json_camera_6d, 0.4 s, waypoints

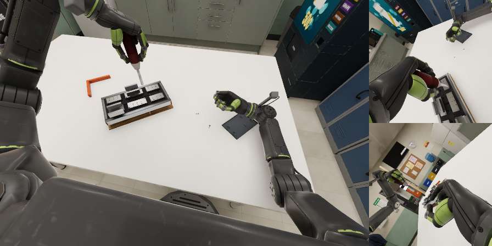R 124 -81 557, -91 23 -35, -39 -79 47, 3, tips 17 34 106, 18 60 108, 6 43 74, -10 41 66, -21 39 59. L -159 -210 449, -2 56 83, -89 37 -27, 27, tips 15 -22 124, 23 -63 125, 7 -64 125, -10 -43 56, -22 -42 51. Base. Head 12 56. Camera 558, 0 -56 -83
{"right": {"position": [0.124, -0.081, 0.557], "rotation": [0.168, -0.567, -0.806, -0.388, -0.790, 0.475], "gripper": 0.003, "thumb": [0.017, 0.034, 0.106], "index": [0.018, 0.060, 0.108], "middle": [0.006, 0.043, 0.074], "ring": [-0.010, 0.041, 0.066], "little": [-0.021, 0.039, 0.059]}, "left": {"position": [-0.159, -0.210, 0.449], "rotation": [0.457, 0.744, -0.487, -0.889, 0.369, -0.270], "gripper": 0.027, "thumb": [0.015, -0.022, 0.124], "index": [0.023, -0.063, 0.125], "middle": [0.007, -0.064, 0.125], "ring": [-0.010, -0.043, 0.056], "little": [-0.022, -0.042, 0.051]}, "base": [0.000, 0.000, 0.000], "head": [0.207, 0.971]}

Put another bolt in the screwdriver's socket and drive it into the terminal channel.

{"right": {"position": [0.167, -0.070, 0.569], "rotation": [-0.103, -0.095, -0.990, -0.480, -0.867, 0.133], "gripper": 0.004, "thumb": [0.017, 0.033, 0.106], "index": [0.018, 0.061, 0.108], "middle": [0.006, 0.043, 0.074], "ring": [-0.010, 0.041, 0.066], "little": [-0.021, 0.040, 0.058]}, "left": {"position": [-0.159, -0.211, 0.448], "rotation": [0.455, 0.745, -0.488, -0.890, 0.368, -0.268], "gripper": 0.011, "thumb": [0.015, -0.036, 0.121], "index": [0.022, -0.054, 0.122], "middle": [0.007, -0.057, 0.122], "ring": [-0.010, -0.043, 0.056], "little": [-0.021, -0.042, 0.051]}, "base": [0.000, 0.000, 0.000], "head": [0.207, 0.971]}
